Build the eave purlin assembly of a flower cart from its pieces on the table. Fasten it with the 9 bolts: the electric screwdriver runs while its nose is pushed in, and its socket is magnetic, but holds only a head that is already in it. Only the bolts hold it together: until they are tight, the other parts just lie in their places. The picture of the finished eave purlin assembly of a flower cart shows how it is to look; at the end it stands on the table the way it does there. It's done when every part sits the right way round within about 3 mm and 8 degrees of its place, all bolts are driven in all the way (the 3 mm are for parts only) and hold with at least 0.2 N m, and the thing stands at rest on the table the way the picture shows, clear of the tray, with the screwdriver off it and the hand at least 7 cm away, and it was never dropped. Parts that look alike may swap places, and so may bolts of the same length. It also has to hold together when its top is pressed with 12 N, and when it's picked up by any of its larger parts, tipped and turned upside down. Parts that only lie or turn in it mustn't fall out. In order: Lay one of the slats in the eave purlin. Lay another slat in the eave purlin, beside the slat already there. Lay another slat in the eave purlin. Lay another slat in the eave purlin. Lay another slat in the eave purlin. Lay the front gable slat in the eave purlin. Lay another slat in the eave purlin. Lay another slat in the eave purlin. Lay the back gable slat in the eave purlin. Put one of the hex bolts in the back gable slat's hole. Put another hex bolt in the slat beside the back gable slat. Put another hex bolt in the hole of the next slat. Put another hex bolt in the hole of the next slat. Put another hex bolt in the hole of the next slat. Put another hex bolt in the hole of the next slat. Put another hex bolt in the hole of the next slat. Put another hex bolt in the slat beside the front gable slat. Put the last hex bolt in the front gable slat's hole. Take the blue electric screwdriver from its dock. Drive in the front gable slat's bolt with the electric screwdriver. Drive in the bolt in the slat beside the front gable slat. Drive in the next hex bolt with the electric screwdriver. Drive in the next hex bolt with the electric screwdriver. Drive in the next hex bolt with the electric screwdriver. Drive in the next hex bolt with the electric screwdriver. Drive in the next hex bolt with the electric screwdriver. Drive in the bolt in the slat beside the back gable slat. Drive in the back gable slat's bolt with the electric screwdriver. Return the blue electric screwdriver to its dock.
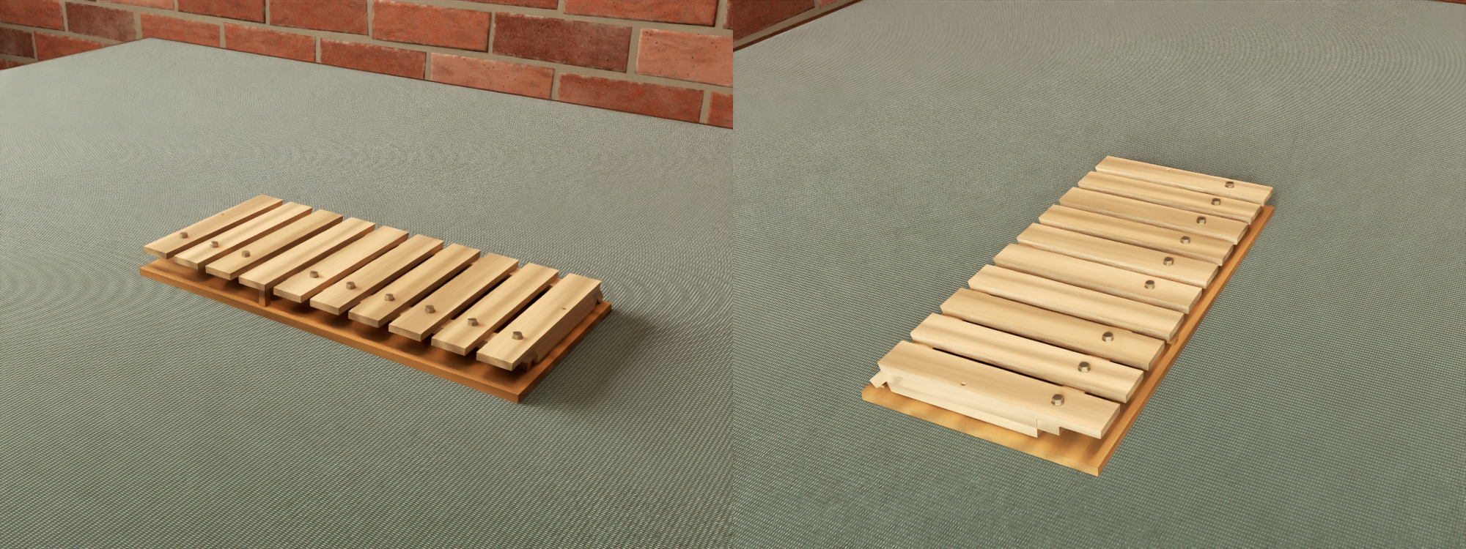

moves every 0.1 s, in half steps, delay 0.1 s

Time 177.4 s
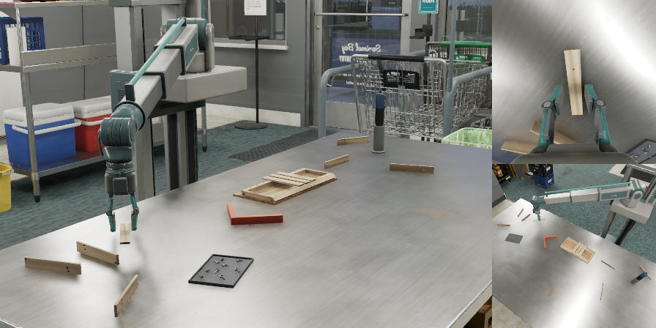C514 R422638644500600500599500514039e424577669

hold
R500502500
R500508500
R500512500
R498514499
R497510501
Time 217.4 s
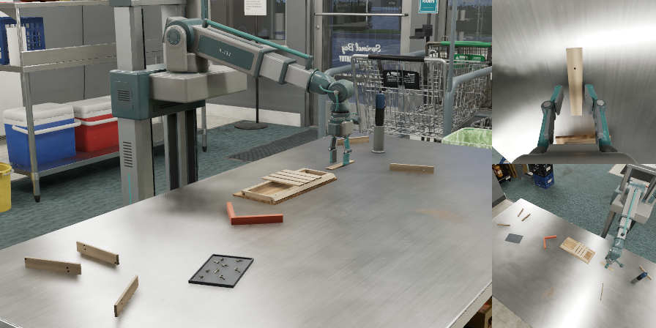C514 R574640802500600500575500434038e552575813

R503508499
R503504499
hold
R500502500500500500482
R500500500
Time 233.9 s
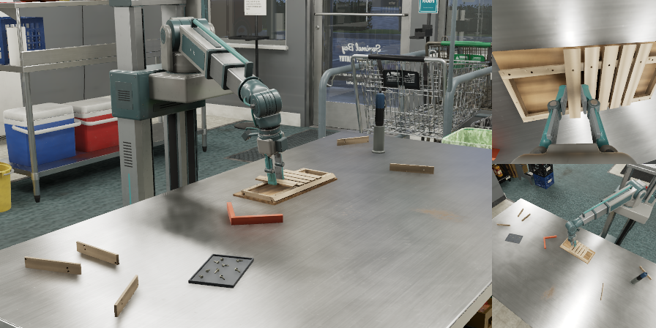C514 R518634731512598514562481576023e501572745

R498506499
hold
hold
hold
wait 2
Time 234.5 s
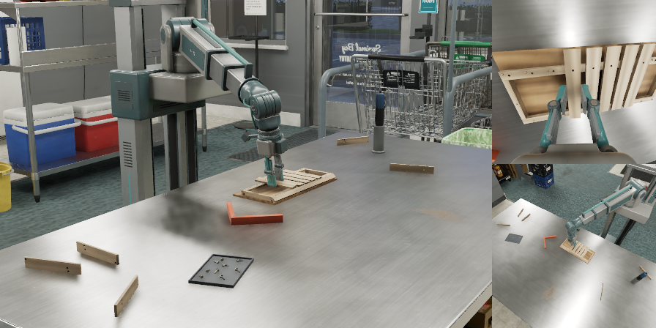C514 R518635731512598514562481576023e501573745

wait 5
R501498503501498498500
hold
hold
R502502501
hold
hold
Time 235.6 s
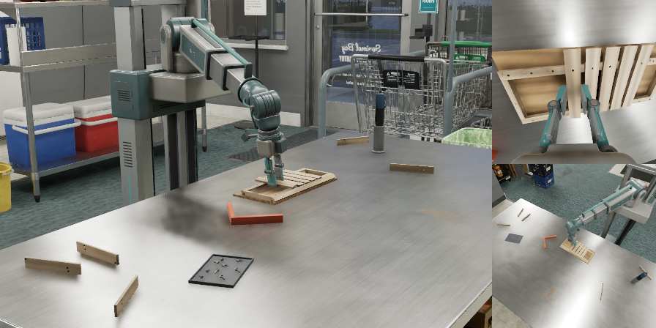C514 R518635731513598515562481576023e501573745

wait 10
R498498499
R498496499501502503500
R498498499
R501500498
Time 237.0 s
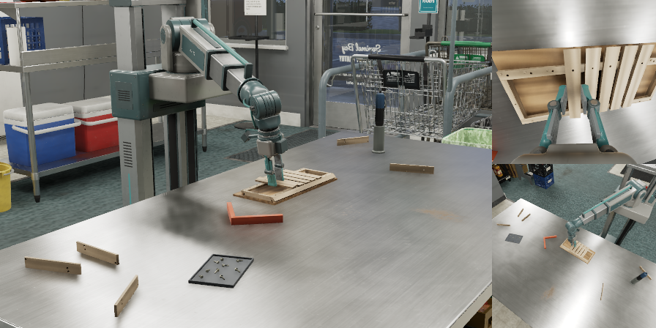C514 R518635731513598515562481576023e501573745

R500504500
hold
hold
hold
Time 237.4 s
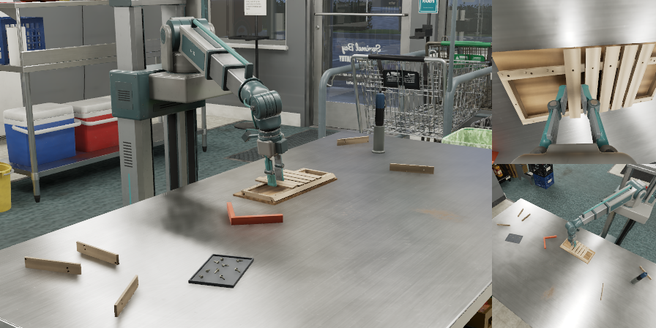C514 R518635731512598515562481576023e501573745

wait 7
R500500500500500500515
R500500500500500500506
hold
hold
hold
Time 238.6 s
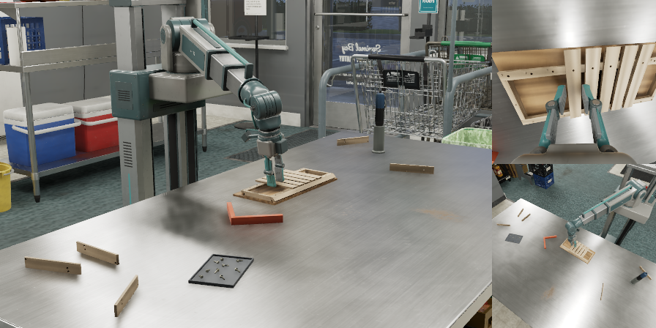C514 R518635731512598515562481576030e501573745

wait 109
R500490500
R501476498
R501464498
R500460500
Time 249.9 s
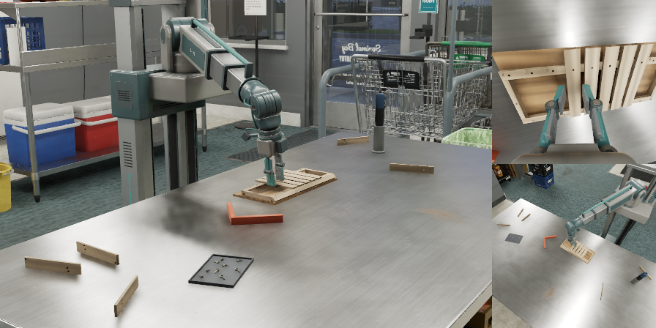C514 R518634731512598515562481576029e501572745

R500466500
R500478500
R500488500
hold
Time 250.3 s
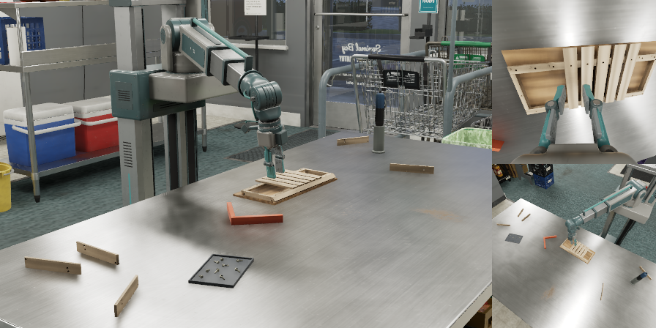C514 R518629731512598515562481576029e501568745

R500498500
hold
hold
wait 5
B500497500
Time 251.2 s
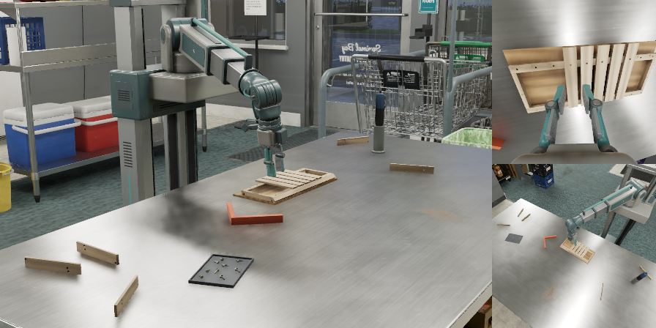C514 R518628731512598515562481576029e501567745

B500490500
B500480500
B500470500
B500461500
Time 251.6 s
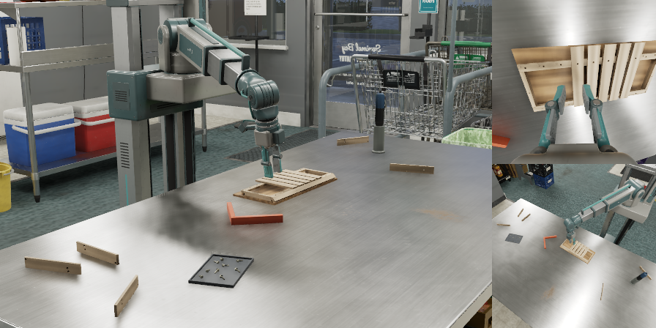C514 R515628727512598515562481576029e499567742

B500453500
B500446500
B500440500
B500435500
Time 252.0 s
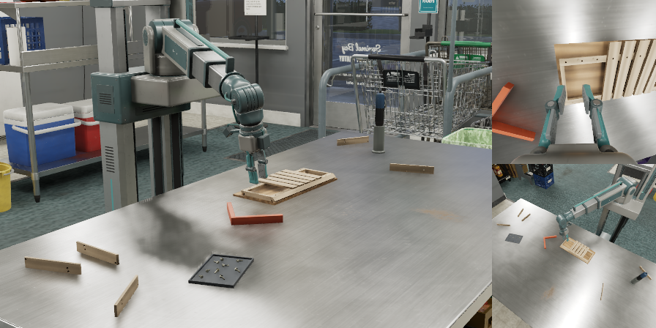C514 R503628711512598515562481576029e488567727

B499431500
B499428501
B500426501
B500426500
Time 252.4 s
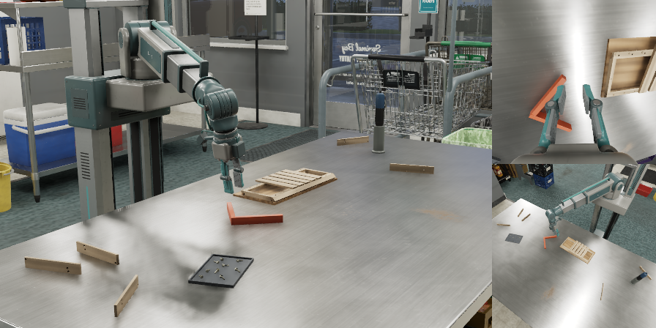C514 R486628688512598515562481576029e471567705

B500427500
B500429500
B500433500
R500500500 B499438500
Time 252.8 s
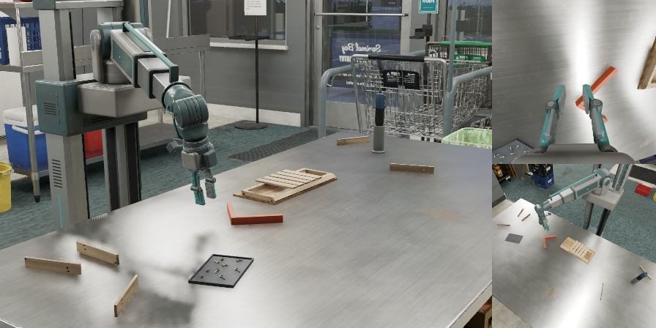C514 R468628664512598515562481576029e454567681

B500444500
B500451500
B500459500
B500468500
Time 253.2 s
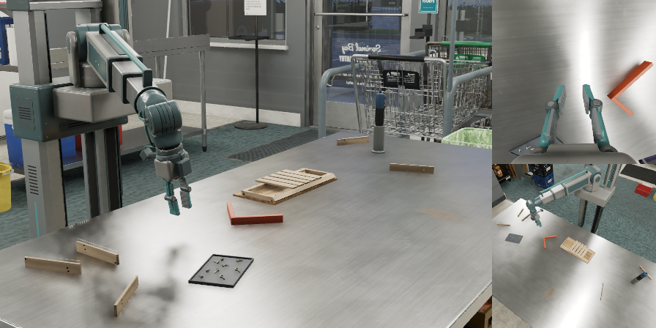C514 R455628646512598515562481576029e439567662

B500477500
B500486500
hold
hold
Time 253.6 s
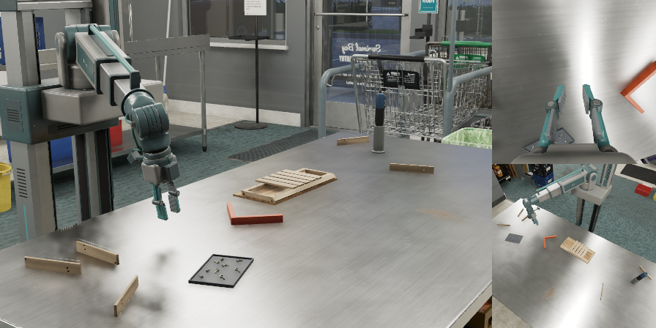C514 R450628639512598515562481576029e433567653

hold
hold
hold
hold
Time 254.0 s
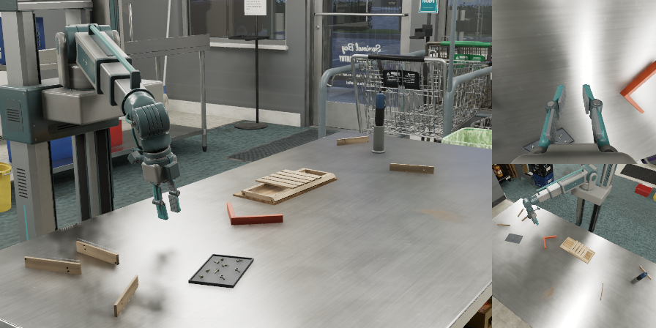C514 R450628640512598515562481576029e433567653

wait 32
R497490496
R492476494
R472462480496500503500
R449456464494500504505
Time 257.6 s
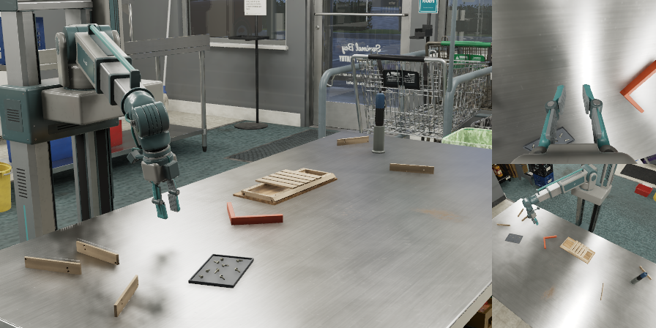C514 R450627639512598515562481576029e433566653

R424462445490498506500
R406472432489498508500
R395484429489498508500
R388492428488498510500
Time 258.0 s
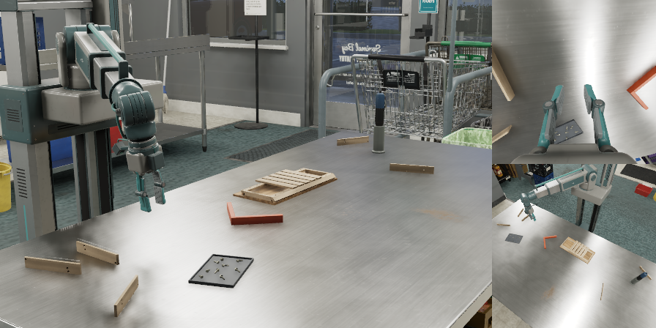C514 R440620632509599511562486577034e426560649

R388500428488498510500
R390510429488498510500
R404520433489498508500
R418530440492498507500
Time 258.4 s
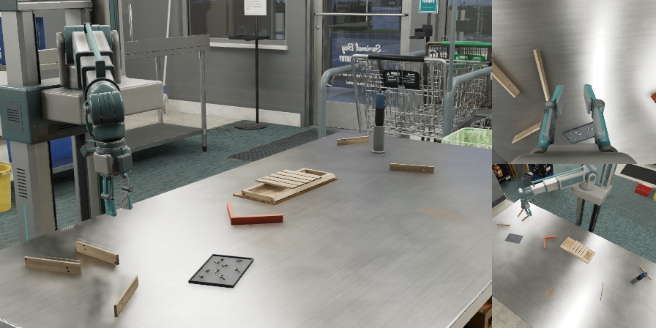C514 R422620620504600505562494578034e413559641

R439534452493500505500
R455536465495500506500
R472532480
R486524489
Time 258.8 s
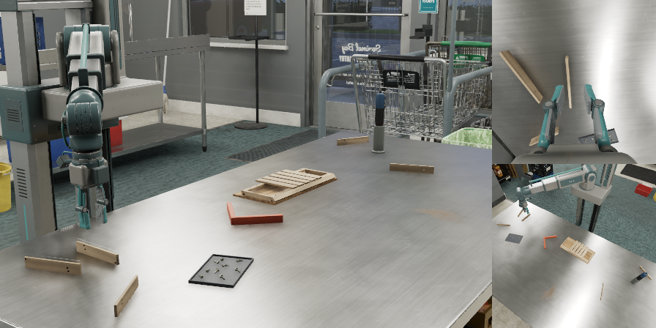C514 R410625612501600501562499579034e405564635

hold
hold
hold
hold
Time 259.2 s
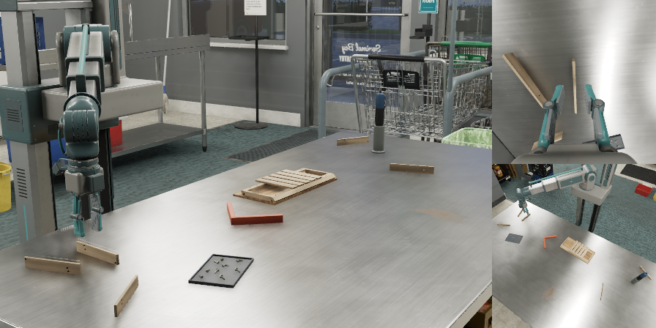C514 R409628610499600500562500579034e404566634

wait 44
R503502499500500500483
R509506495
R514510489
R518514486
R519518485
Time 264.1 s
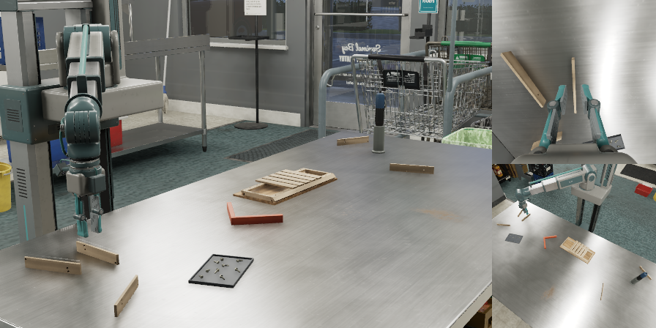C514 R410628610499600500562500579017e405567634

R519520485
R516522486
R512526490
R506530492
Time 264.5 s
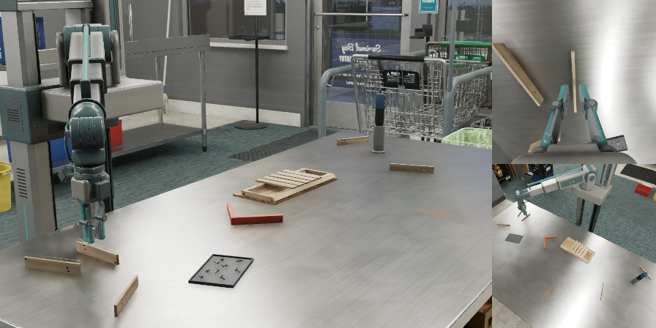C514 R413631607499600500562500579017e408570631

R501530494
R498528495
R495520493
R493514492
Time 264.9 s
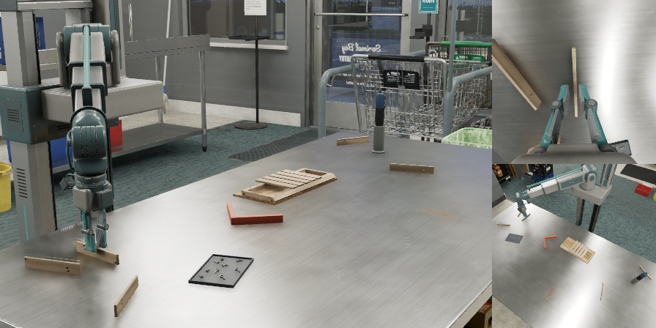C514 R413636606499600500562500579017e408574630

R494508490
R495506493
hold
R496504498
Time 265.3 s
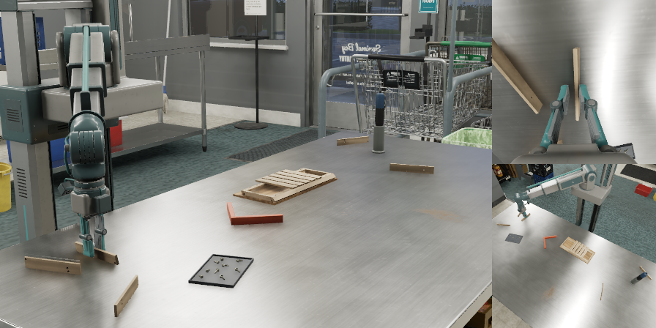C514 R412638605500600500562500579017e408575628

hold
R498502499500500500521
hold
hold
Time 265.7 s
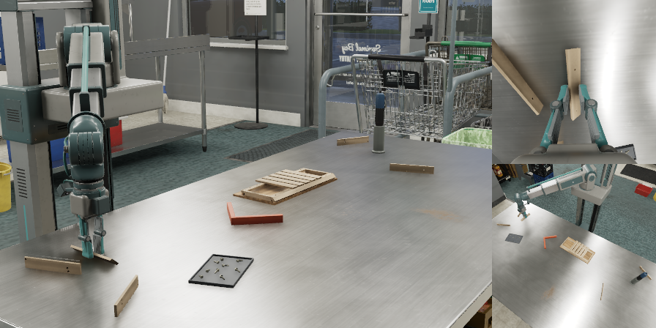C514 R412639604499600500562500579017e407576628

hold
hold
hold
R500502500
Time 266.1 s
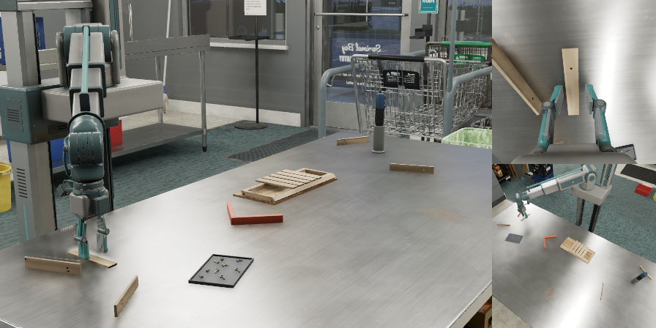C514 R412639604499600500562500579038e407576628

R500506500
R500512500
R499512497
R497512496
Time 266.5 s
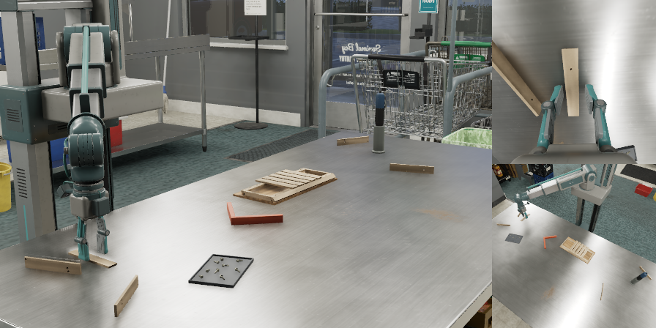C514 R412640604499600500562500579038e407577628

hold
hold
hold
R498500499500500500482
hold
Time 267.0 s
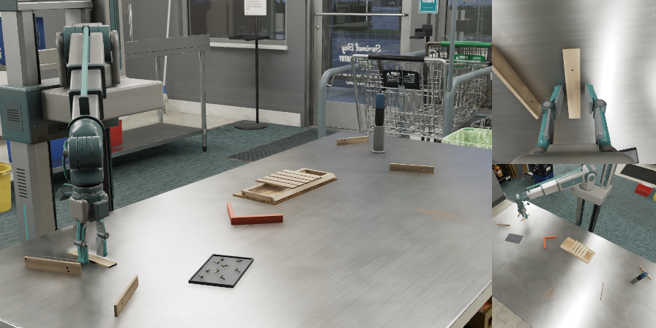C514 R411641604499600500562500579038e407578628

hold
hold
hold
hold
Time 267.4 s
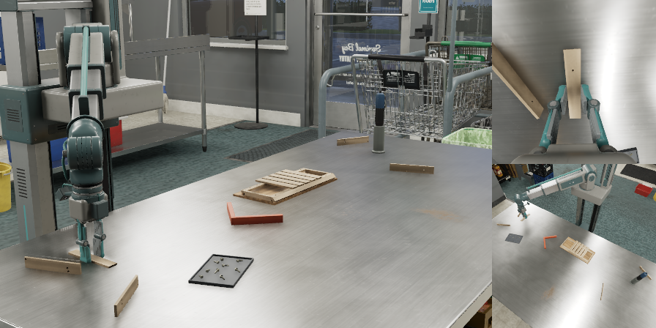C514 R411641604500600500562500579023e407578627

R502500501500500500496
hold
hold
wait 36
R502486505
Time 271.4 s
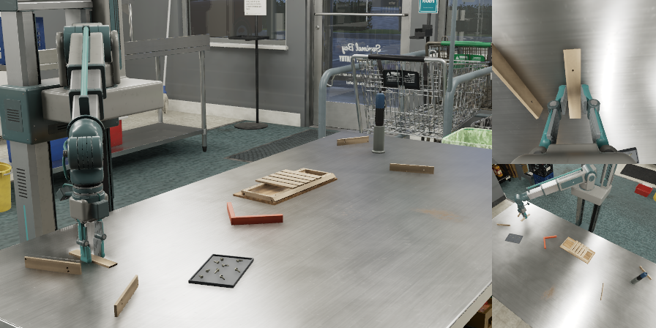C514 R411641604500600500562500579023e407578627

R509472513
R529460536498500499500
R551460560497500501500
R571464583
